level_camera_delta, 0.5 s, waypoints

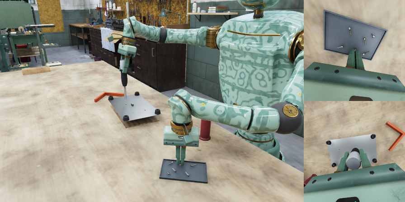R -146 266 1082, -23 96 -13, -48 0 88, 31. L 87 476 637, 0 100 0, -99 0 13, 2. Base. Camera 1251, -1 37 93, 100 2 0

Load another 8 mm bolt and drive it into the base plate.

R500500500501500499469 L500478505505484501502 B500500500
